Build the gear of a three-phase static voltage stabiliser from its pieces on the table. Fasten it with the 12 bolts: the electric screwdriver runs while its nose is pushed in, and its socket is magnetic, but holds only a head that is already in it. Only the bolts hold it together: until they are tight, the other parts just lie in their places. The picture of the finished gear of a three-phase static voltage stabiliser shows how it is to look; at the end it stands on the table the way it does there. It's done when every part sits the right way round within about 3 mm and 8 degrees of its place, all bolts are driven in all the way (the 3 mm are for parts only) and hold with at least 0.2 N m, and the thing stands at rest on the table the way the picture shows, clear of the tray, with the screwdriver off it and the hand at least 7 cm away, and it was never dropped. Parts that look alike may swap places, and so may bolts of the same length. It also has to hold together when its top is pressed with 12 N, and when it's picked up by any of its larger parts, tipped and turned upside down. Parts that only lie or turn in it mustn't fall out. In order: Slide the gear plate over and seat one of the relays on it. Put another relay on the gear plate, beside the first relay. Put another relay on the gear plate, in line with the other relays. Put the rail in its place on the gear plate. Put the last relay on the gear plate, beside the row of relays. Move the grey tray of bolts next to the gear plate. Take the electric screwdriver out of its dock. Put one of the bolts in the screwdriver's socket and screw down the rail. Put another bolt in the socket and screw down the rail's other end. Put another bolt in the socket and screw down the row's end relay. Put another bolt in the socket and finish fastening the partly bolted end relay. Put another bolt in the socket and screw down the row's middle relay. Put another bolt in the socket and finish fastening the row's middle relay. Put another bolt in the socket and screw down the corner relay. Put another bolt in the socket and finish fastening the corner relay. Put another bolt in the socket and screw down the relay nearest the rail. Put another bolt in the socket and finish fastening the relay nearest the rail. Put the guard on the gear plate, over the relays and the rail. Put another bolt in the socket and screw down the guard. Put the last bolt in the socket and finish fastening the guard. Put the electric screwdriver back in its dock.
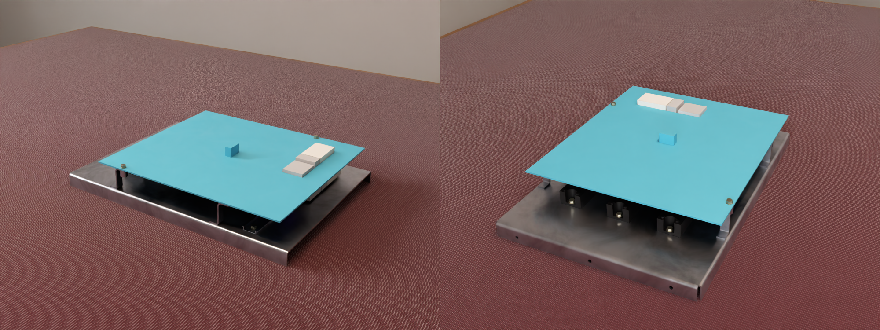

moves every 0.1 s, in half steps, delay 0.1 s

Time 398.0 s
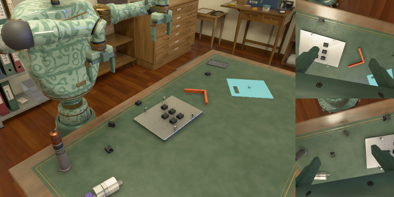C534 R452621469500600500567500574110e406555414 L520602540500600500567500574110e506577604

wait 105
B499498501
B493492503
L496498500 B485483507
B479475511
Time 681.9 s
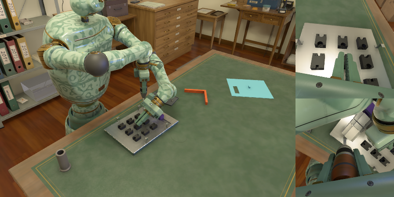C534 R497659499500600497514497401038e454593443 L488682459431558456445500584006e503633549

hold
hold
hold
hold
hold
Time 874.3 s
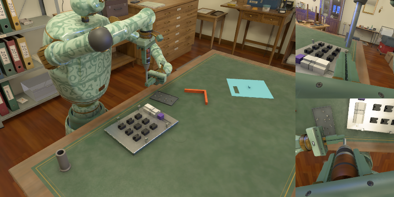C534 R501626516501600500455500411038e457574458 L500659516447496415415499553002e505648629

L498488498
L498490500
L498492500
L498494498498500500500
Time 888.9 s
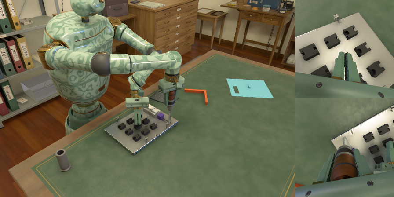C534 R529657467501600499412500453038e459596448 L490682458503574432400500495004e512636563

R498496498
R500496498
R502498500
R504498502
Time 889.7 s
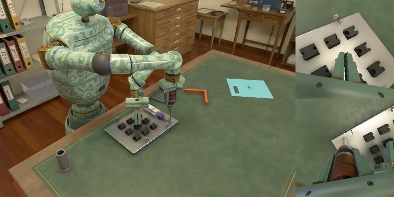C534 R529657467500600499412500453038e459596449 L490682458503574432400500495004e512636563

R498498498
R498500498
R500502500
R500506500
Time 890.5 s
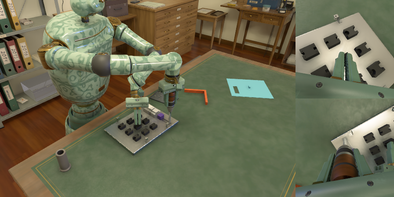C534 R529658467500600499412500453038e459596449 L490682458503573432400500495005e512636563

hold
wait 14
R500496500
R500494500
R498494500
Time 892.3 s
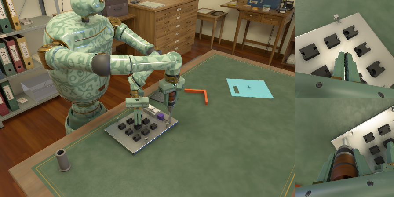C534 R529658467500600499412500453038e459596448 L490682458503574432400500495005e512636563

hold
R498498500
hold
hold
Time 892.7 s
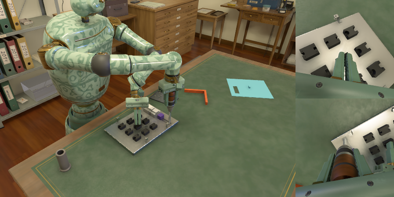C534 R529658466501600499412500453038e459596448 L490682458503574432400500495004e512636563

hold
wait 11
R500496502
hold
R498494502
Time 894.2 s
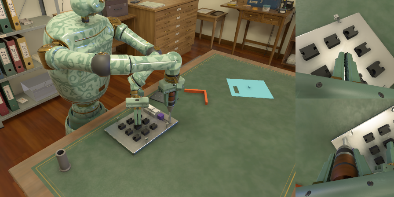C534 R529658467501600499412500453038e459596448 L490682458503574432400500495004e512636563

hold
R498498500
hold
R498500502
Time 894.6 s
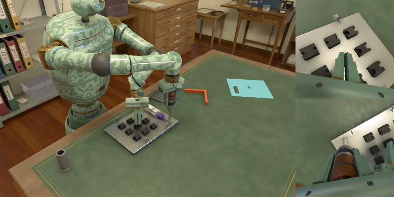C534 R529658467501600499412500453038e459596448 L490682458503574432400500495004e512636563

hold
hold
hold
hold
hold
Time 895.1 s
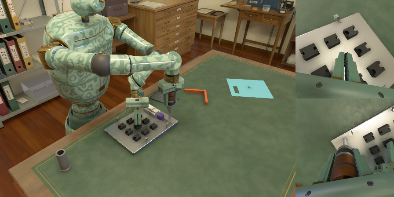C534 R529658467501600499412500453038e459596448 L490682458503574432400500495004e512636563

hold
hold
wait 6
R500500500
R500504500
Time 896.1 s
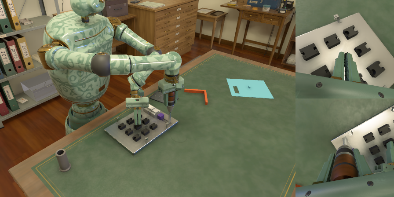C534 R529658467501600499412500453038e459596448 L490682458503574432400500495004e512636563

hold
R498506502
hold
R498506500
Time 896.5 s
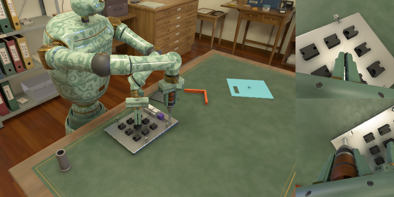C534 R529658467501600499412500453038e459596448 L490682458503573432400500495005e512636563

hold
hold
R500506502
hold
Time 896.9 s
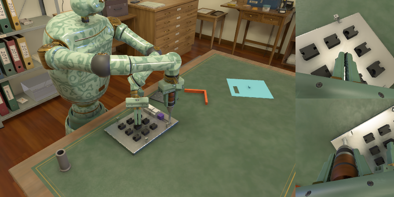C534 R529658467501600499412500453038e459597448 L490682458503574432400500495005e512636563

hold
R500506502
hold
hold
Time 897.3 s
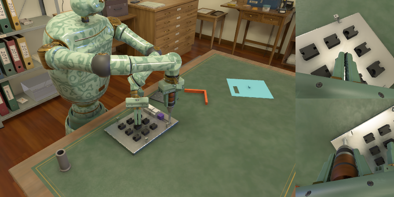C534 R529659467501600498412500453038e459597448 L490682458503574432400500495005e512636563

R498506500
hold
R500506502
R500506502
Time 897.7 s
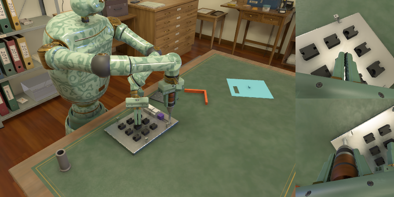C534 R529659467501600499412500453038e459597448 L490682458503574432400500495005e512636563

hold
hold
hold
hold
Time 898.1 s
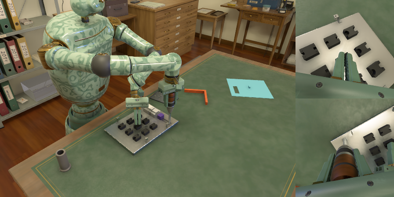C534 R529659467501600499412500453038e459597448 L490682458503574432400500495005e512636563

L500502500
R500506502 L500506500
R500508502 L500508500
L500510500
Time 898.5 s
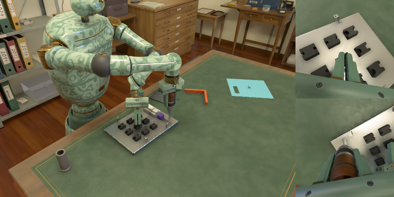C534 R529659467501600498412500453038e459597448 L490682458503573432400500495005e512636563

hold
hold
R500508500 L500512500
hold
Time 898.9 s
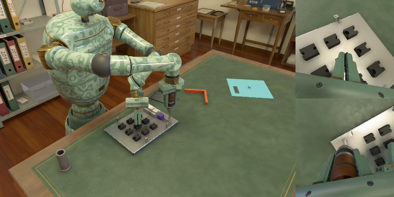C534 R529659467501600498412500453038e459597448 L490682458503573432400500495005e512636564

L500510500
hold
R500508502
L500512500
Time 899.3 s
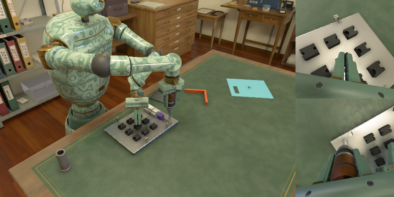C534 R529660467501600498412500453038e459597448 L490682458503573432400500495005e512636564

hold
R500508500 L500510500
hold
hold
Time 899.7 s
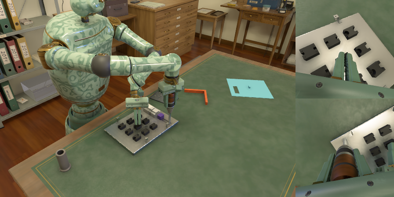C534 R529660467501600498412500453038e459597448 L490682458503573432400500495005e512636564

L500512500
R500508502
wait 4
Re500498502 Le481542507
hold
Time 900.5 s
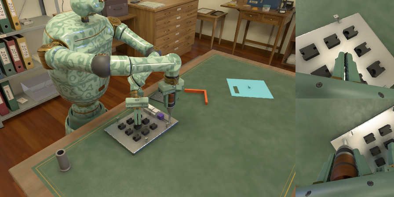C534 R529660467501600498412500453038e459597448 L490682458503573432400500495005e510639564

hold
hold
hold
R500500500
R498488500
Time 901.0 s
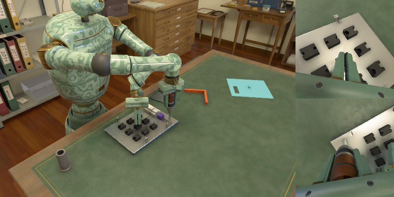C534 R529660467501600498412500453038e459596449 L490682458503573432400500495005e510641565

R498474500
R498458500
R498446500
R500446500 L500510500
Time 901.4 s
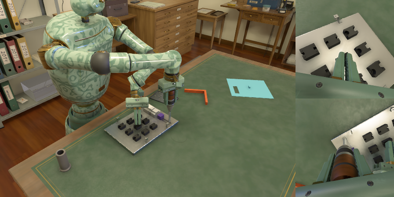C534 R528653467501600499412500453038e458592448 L490682458503573432400500495004e510641565

R502460500 L500502504
R500476500 L499490508
R500486500 L500466520502500500500
L501448534504500500500
